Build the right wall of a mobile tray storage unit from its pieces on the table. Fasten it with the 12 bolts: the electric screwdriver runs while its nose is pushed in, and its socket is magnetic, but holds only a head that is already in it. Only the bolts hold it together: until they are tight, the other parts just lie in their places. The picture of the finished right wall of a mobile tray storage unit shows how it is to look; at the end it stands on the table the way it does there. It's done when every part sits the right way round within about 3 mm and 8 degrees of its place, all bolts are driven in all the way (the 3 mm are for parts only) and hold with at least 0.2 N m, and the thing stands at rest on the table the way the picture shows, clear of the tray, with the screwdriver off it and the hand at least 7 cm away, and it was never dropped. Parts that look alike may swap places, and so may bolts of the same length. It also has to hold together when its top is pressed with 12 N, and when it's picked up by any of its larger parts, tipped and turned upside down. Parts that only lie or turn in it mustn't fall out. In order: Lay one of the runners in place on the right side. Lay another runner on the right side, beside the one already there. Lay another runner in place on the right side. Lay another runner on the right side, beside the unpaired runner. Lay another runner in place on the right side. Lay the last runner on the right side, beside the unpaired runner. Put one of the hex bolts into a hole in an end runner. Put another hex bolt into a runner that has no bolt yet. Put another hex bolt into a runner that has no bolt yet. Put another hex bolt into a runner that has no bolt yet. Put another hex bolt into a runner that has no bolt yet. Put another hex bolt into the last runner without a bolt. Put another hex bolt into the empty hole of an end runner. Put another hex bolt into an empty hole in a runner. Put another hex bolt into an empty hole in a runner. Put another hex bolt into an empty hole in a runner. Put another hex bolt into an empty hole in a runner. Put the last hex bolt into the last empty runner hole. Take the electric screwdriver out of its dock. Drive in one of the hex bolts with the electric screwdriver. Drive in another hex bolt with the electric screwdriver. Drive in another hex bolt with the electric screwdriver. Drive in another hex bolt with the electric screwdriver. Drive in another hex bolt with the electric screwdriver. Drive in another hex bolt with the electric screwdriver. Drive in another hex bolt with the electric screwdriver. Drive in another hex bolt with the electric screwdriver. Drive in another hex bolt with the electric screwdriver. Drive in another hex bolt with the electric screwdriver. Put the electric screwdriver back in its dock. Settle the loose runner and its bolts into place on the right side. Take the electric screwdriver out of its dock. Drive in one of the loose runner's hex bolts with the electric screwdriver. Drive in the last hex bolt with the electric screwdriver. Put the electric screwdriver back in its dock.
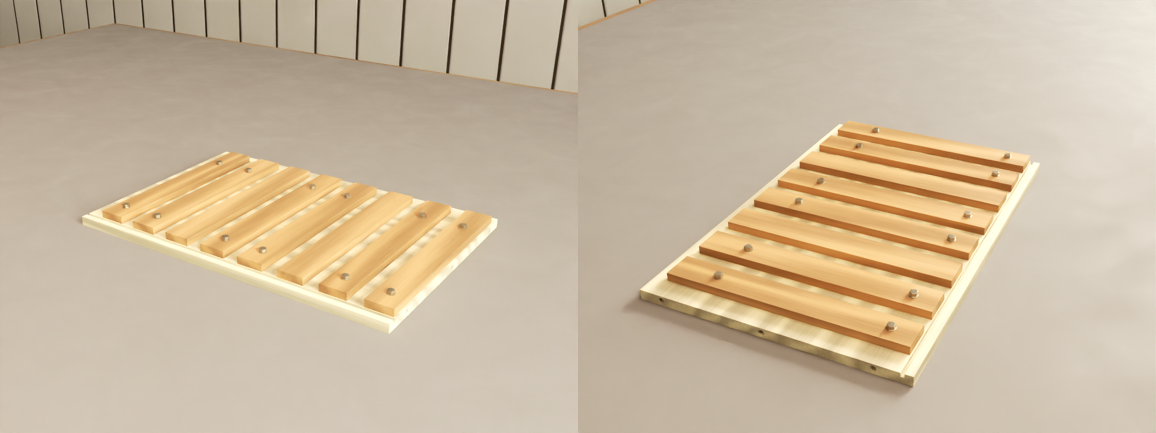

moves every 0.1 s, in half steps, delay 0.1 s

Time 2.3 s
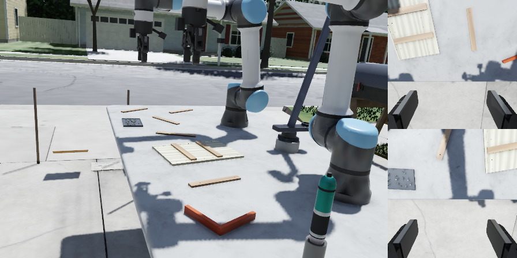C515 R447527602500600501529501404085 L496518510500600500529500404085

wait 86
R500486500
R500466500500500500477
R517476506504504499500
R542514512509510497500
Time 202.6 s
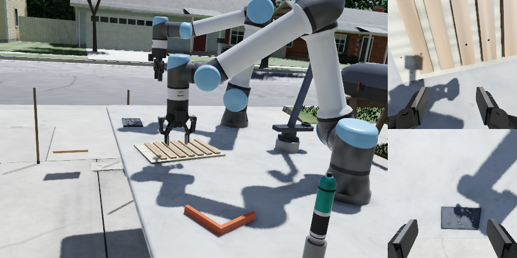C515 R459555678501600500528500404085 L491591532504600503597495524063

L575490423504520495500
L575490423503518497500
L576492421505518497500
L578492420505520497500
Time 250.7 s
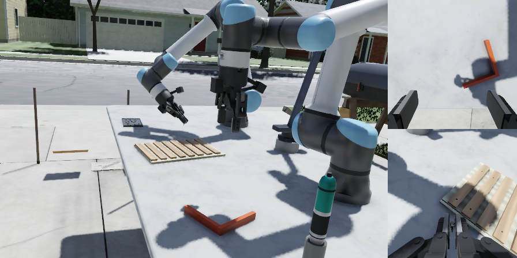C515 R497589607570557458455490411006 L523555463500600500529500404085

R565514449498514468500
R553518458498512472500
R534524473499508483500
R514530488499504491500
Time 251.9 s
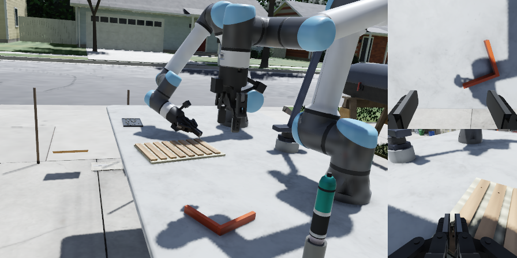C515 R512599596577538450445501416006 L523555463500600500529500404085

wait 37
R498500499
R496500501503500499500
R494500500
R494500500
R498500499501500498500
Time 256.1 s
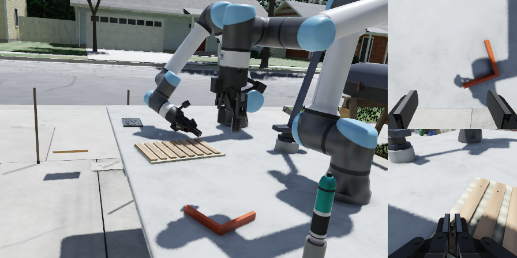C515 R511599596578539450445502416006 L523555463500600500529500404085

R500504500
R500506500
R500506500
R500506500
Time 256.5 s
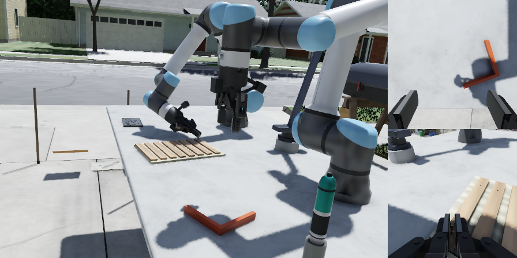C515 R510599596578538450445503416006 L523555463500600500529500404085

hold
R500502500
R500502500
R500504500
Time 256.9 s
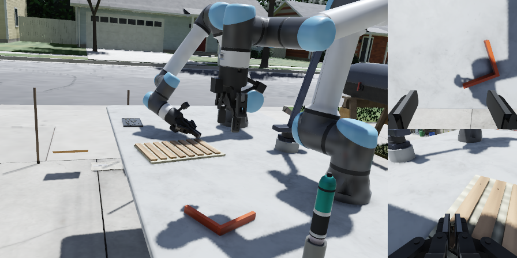C515 R510600596578538450445503416006 L523555463500600500529500404085

R500504500
R500504500
hold
hold
hold
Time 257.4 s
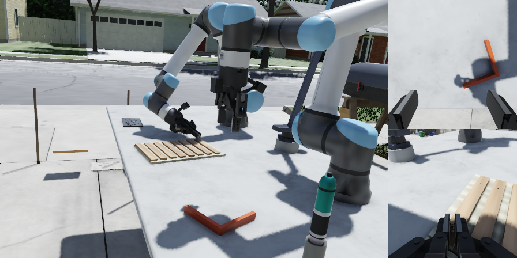C515 R510601596578538450445503416006 L523555463500600500529500404085

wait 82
R501500498
R501498498
R500494500
R500492500
R501494498
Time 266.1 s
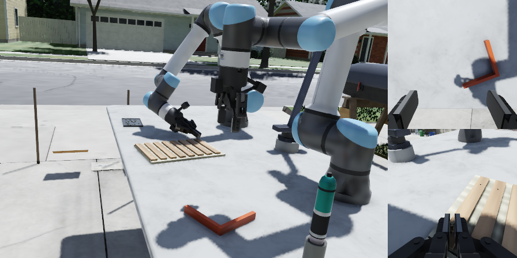C515 R510600596578538450445503416006 L523555463500600500529500404085

hold
R500498500
hold
hold
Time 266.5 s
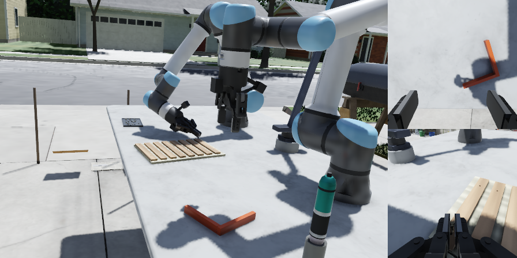C515 R510599596578538450445503416006 L523555463500600500529500404085

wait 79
R501500503
R501500504499500497500
hold
hold
R500502500
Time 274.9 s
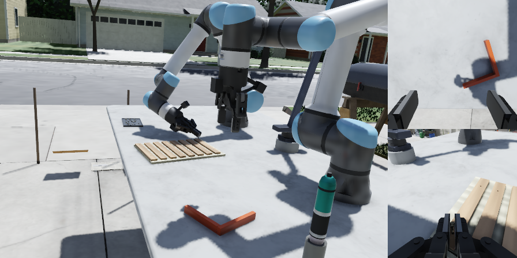C515 R511599596578537450445503416006 L523555463500600500529500404085

R500504500
R500506500
hold
R500504500
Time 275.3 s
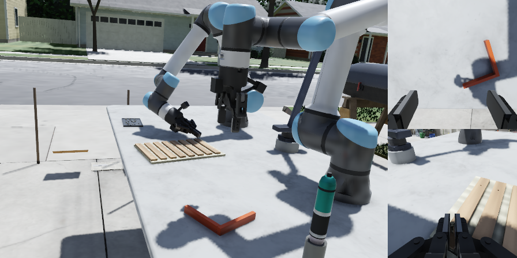C515 R510600596578537450445503416006 L523555463500600500529500404085

R500504500
hold
R500502500
R500504500
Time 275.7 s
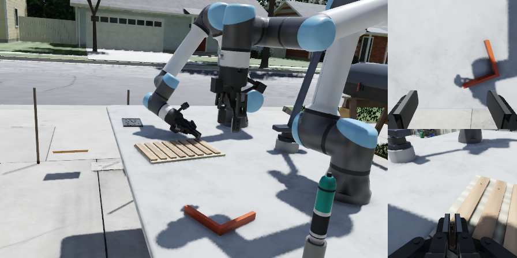C515 R511601596578537450445503416006 L523555463500600500529500404085

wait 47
R500502500
R503502499
R503502499503500499500
R501500498
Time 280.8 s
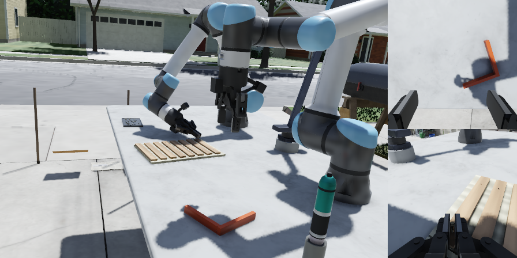C515 R511601596578537450445503416006 L523555463500600500529500404085

hold
R500502500
hold
R500502500
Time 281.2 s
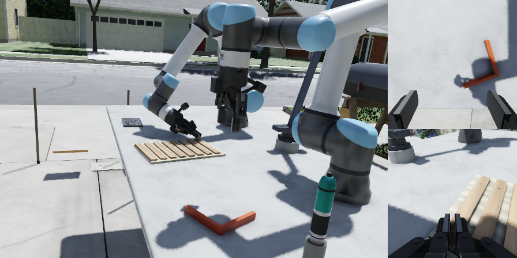C515 R511601596579537450445504416006 L523555463500600500529500404085

R500504500
hold
R500504500
hold
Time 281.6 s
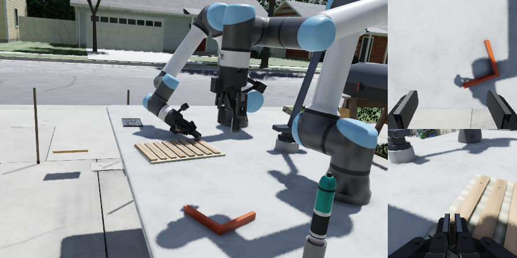C515 R511601596579536450445504416006 L523555463500600500529500404085

hold
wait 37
R502506501502500501514
R502506501502500501513
R501504498500500500500
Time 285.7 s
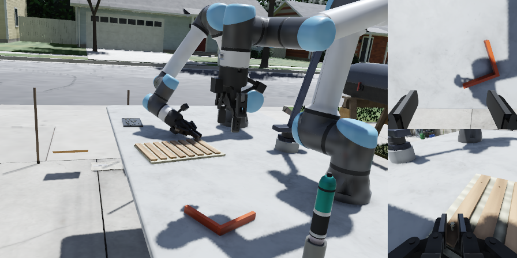C515 R511602596579536450445505417021 L523555463500600500529500404085

hold
hold
hold
hold
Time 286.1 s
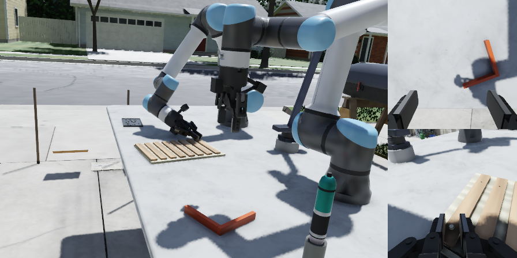C515 R511602596579536450445505416019 L523555463500600500529500404085

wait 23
R500492500
R502474501
R489460507503500505500
R462456526509500511500
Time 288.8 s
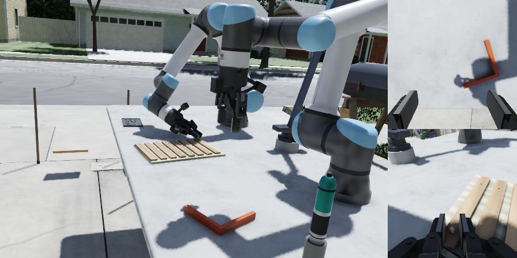C515 R511600596579536450445505417019 L523555463500600500529500404085

R438460543513500519513
R423472555515502524500
R416480559519504525500
R411486560522506528500
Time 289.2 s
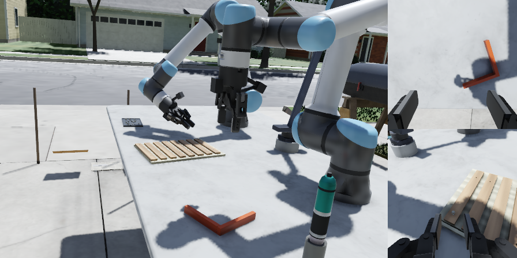C515 R499592604572550453444504417032 L523555463500600500529500404085

R411490560522506528500
R411492560522508528500
R409494561524512531500
R411498562524514531500
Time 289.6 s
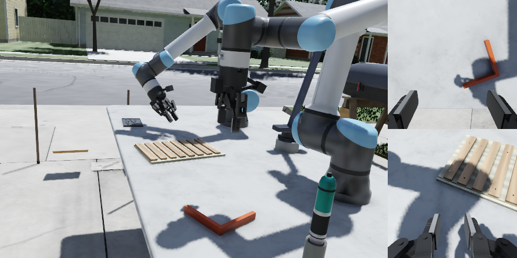C515 R480589617558571459438505421032 L523555463500600500529500404085

R411502562524516531500
R408506563526518531500
R409508561526520531500
R409510561523522533500
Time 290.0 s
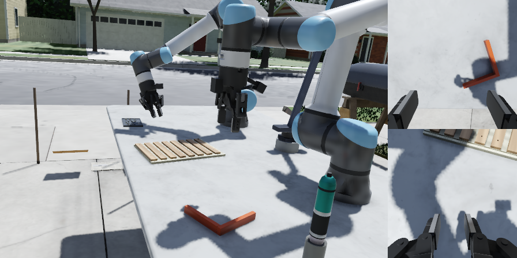C515 R461589631536588468429503430032 L523555463500600500529500404085

R411512562523524533500
R411516562523526533500
R414518558523526533500
R421520556519526531500
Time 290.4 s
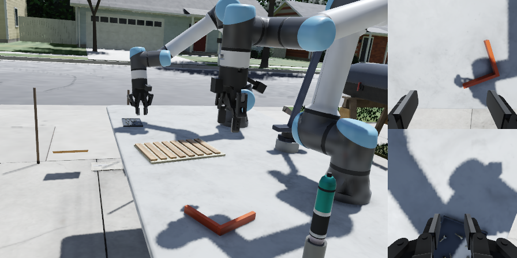C515 R441591644510597479417496444032 L523555463500600500529500404085

R429522551516524528500
R443528539514518523500
R460532527509512518500
R482532511505506510500
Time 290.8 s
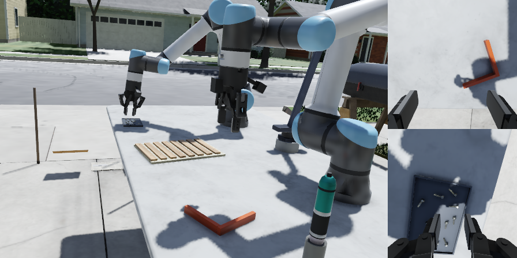C515 R426596654489599491411486457032 L523555463500600500529500404085

R495528503
R500522500
R500512500
R500506500
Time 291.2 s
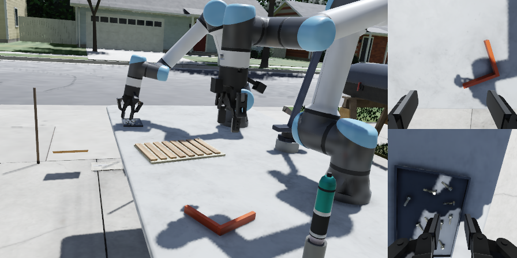C515 R424602656485599493410483459032 L523555463500600500529500404085

hold
hold
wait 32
R500500500500504500479
R501500498501510498500
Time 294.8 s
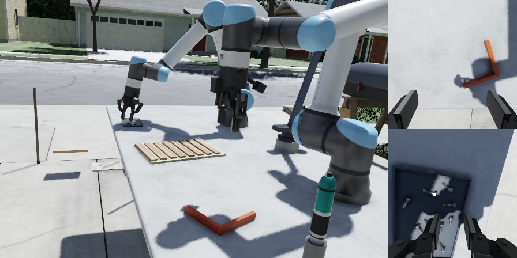C515 R424602656484599494410483459032 L523555463500600500529500404085

R501500498499512497500
R500504500498508499500
R502508501500504500500
R502510501
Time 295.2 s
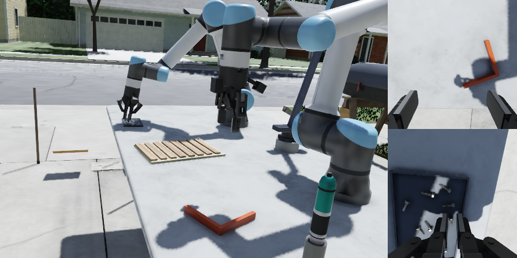C515 R424603656485599494408484465011 L523555463500600500529500404085

R500508500
R500508500
hold
R500504500
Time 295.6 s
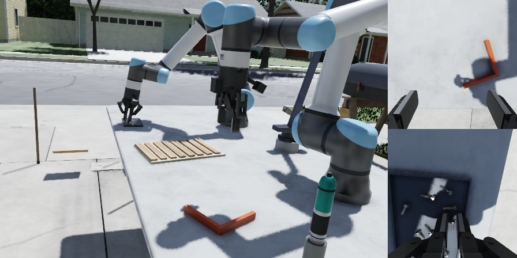C515 R424605656485599494407484466011 L523555463500600500529500404085

hold
R500504500
R500502500500500500489
R500502500
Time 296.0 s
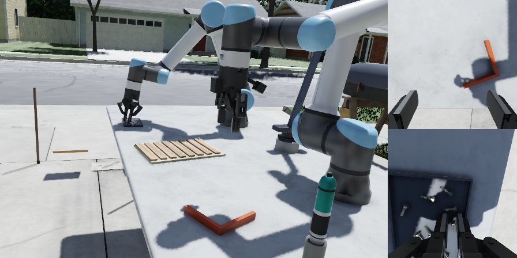C515 R424605656485599494407484466011 L523555463500600500529500404085

hold
hold
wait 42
R500498500
R500480500
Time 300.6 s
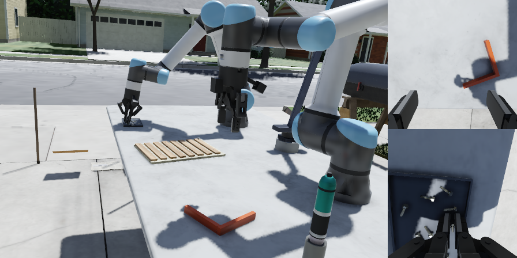C515 R424605656485599494407484466006 L523555463500600500529500404085

R504460495499498497500
R529452476493488489500
R557456453486476477500
R575462438482470471500
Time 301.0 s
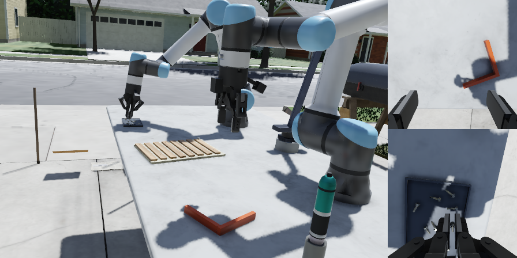C515 R428597652490599490409487461006 L523555463500600500529500404085

R580470433479470466500
R585474431476470465500
R588478430474470464500
R585482431475472467500
